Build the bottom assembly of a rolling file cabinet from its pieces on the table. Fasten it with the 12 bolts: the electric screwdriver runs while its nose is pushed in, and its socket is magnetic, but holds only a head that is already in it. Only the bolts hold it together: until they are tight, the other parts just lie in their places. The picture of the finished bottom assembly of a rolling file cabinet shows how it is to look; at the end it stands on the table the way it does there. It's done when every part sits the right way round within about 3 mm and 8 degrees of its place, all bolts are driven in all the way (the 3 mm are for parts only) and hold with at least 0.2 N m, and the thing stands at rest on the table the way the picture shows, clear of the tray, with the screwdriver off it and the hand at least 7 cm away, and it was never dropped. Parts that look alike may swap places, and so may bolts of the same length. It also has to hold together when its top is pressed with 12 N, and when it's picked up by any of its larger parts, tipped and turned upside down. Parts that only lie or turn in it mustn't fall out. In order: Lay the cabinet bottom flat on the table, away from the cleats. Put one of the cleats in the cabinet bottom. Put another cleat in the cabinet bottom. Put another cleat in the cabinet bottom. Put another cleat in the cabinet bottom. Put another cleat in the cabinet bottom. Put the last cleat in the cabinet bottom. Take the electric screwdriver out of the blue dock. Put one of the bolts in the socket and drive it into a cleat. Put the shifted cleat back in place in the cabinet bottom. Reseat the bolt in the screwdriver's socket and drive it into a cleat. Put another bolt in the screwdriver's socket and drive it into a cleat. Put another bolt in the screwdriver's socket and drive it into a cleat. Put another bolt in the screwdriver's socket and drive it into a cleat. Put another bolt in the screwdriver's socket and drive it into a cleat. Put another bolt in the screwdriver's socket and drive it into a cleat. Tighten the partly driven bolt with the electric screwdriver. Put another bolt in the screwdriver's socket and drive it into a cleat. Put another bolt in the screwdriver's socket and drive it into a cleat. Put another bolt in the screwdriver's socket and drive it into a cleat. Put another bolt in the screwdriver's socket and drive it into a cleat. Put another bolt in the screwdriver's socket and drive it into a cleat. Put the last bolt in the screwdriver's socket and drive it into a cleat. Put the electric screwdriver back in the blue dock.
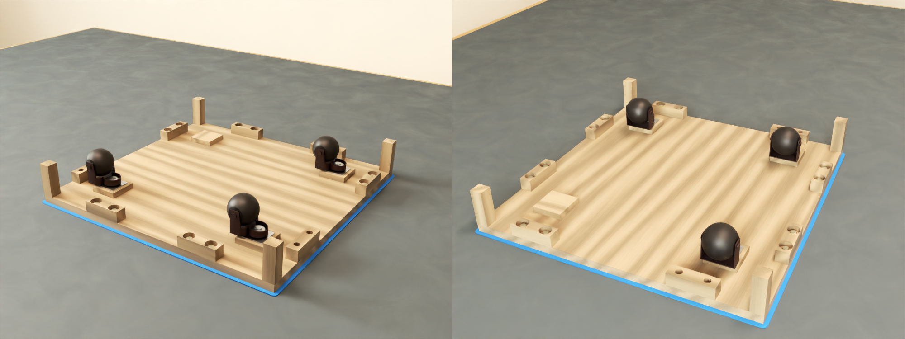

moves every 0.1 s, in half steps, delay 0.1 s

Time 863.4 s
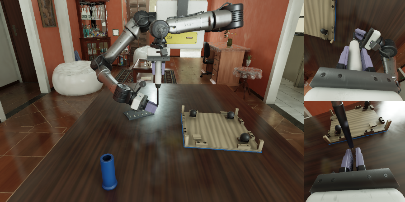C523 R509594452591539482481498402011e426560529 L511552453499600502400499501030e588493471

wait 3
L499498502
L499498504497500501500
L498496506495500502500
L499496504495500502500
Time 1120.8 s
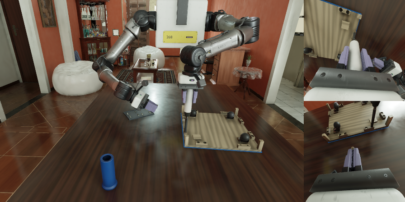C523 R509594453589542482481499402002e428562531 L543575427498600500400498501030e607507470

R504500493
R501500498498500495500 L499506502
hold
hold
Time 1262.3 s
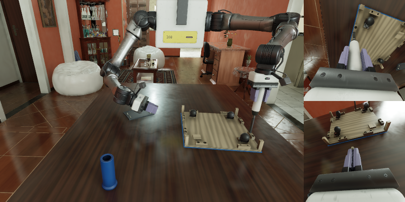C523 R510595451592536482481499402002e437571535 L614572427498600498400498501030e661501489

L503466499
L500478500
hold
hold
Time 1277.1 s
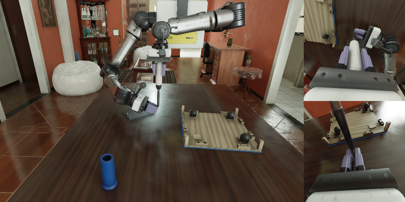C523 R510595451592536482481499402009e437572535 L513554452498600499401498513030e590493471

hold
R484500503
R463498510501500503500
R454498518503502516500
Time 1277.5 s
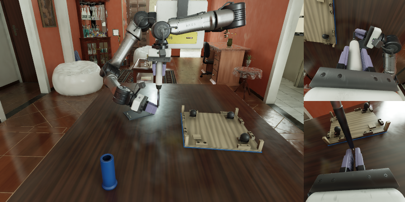C523 R508595451592536482481499402009e437572535 L513554452498600499401498513030e590493471

R462498525507502536500 L498498499
R474494527510502552500 L517498493
R481490530511502561500 L541498485500498500500
R484492533512502563500 L570498475
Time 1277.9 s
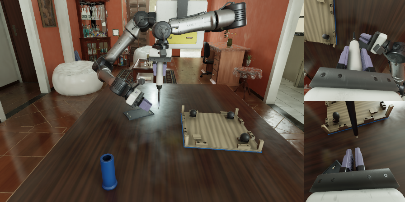C523 R501594457578560483480498402009e426564536 L514554452498600499401498513030e591493470

R486494535514504564500e481464468 L589498469500496500500e580490496
R485496537516506563500 L603498466500496500500
R485496537516510563500 L609496466500496500500
R486498542516514563500 L610496468500496500500e594494509
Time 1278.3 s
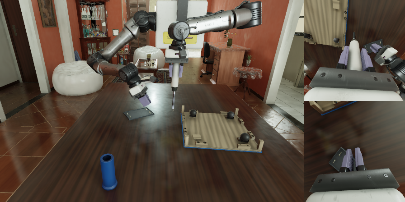C523 R499593464543589489477499403009e421555530 L533554445497600499401497510030e606491470

R490502547517518561500 L607496471500496500500
R492506554519524555500 L603496472
R491506556521532550500 L602496469500496500500e576494518
R492512561522542541500e525506481 L600496469
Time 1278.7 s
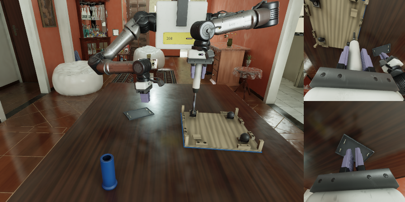C523 R496594474503600497463498407009e425556522 L555553439497600498400497508030e625491472

R493516563519550532500e512492479 L602496468500496500500
R495526564516556522500e495484484 L605500471501496498500
R494530561512560515500e490492503 L609500472501496498500
R496536554510558508500 L608502469500496500500
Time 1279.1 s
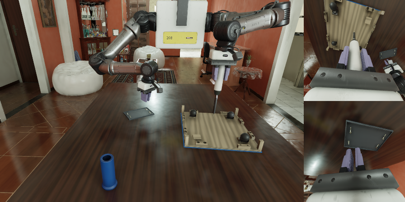C523 R495599486484598512433498426009e427555519 L576553433498600499400498505030e640490477

R497538546507550504500 L607504465500496500500
R498540529504532501500 L605502464500496500500
R498542512500514500500 L604496462500496500500e544500526
R500532500e504510508 L594502467
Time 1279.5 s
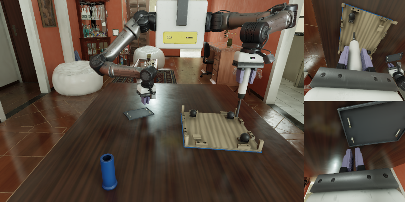C523 R494607493486597520414498449009e426557524 L598554426497600499400497502030e652492483

R503516499 L581514475498498499500e528506518
L555540487501498498500
L530548491
L513562494
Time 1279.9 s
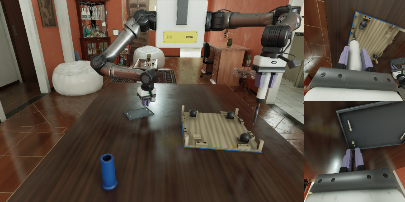C523 R494610494487597520414498449009e427558525 L613558421498600499400498501030e658494487

L503554497
L501536498
L500516500
hold
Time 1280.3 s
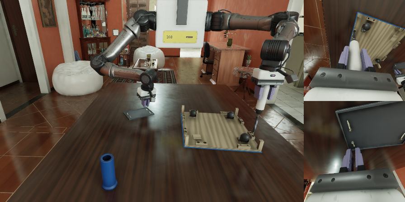C523 R494610494486597520414498449009e427558525 L614568421498600499400498500030e657500486

hold
L500498500
hold
hold
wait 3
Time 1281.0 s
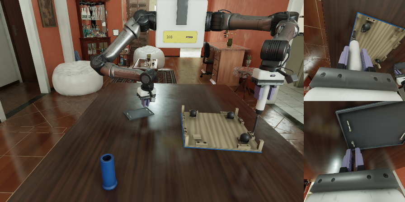C523 R494610494486597520414498449009e427558525 L614568421498600499400498500030e657500486

hold
hold
hold
hold
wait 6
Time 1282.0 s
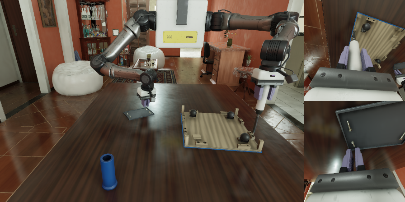C523 R494610494486597520414498449009e427558525 L614568421498600499400498501030e657500486

hold
hold
hold
hold
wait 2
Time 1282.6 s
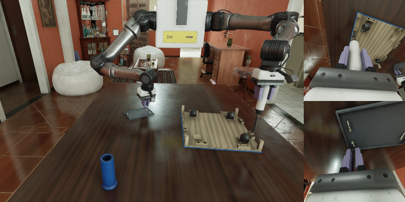C523 R494610494486597520414498449009e427558525 L614568421498600499400498500030e657500486

hold
hold
hold
hold
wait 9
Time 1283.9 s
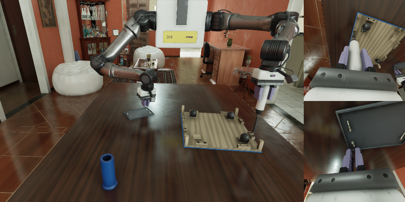C523 R494610494486597520414498449009e427558525 L614568421498600499400498500030e657500486

hold
hold
R502506494500496500500 L500504500
R503512491500490500500 L498508499
R503516491500490500500 L498508499
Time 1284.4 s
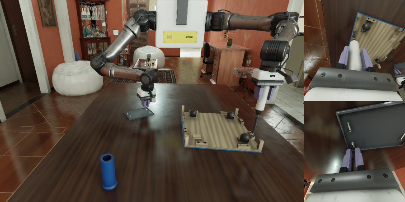C523 R494611493486597519415498447009e427558525 L614569421498600499400498501030e657500486

R502514494500492500500
R499510497
R495506496
R493504496
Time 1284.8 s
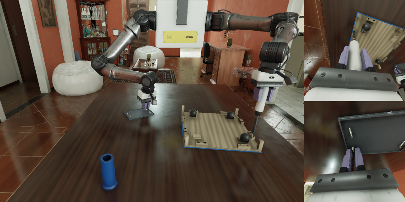C523 R494613492485597519418498443009e428559524 L613570421498600499400498501030e657501486

R491502495
R492500497
R494500500
R496500505
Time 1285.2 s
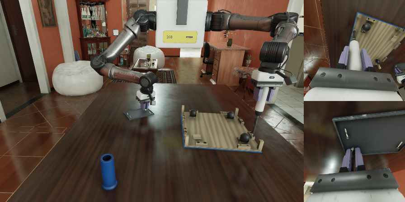C523 R492613491485597519418498443009e427558525 L613570421498600499400498501030e657501486

R497502508
R498504506
R499506502
hold
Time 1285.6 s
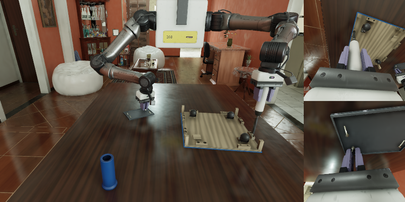C523 R492614492485597519417498444009e427558525 L613570421498600499400498500030e657501486

R501502498
R501502498500500500491
hold
hold
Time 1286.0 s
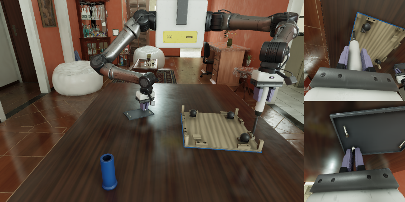C523 R492614492485597519418498443009e427558526 L613570421498600499400498500030e657501486

hold
hold
hold
hold
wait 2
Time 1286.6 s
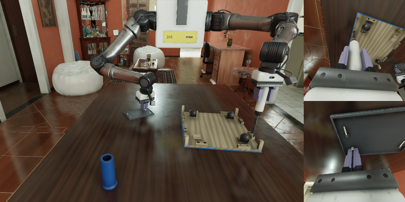C523 R492614492485597519418498443002e427558525 L613570421498600499400498500030e657501486

hold
hold
hold
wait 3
L503500499
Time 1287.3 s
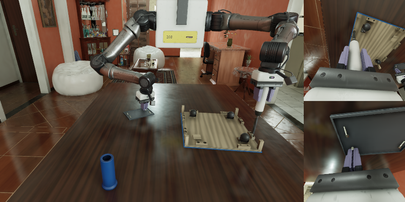C523 R492614492485597519418498443002e427558525 L613570421498600499400498501030e657501486

hold
L501500498
L499500497
L501502498
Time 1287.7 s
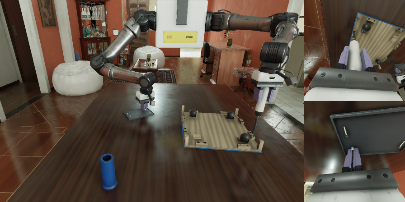C523 R492614492485597519418498444002e427558525 L614570420498600499400498500030e657501486

L503502499
L503502499
hold
L501502498
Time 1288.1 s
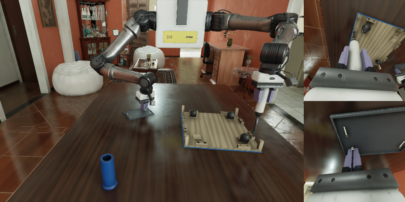C523 R492614492485597519418498443002e427558525 L614571420498600499400498501030e657501486

hold
hold
L502498501498500499500
hold
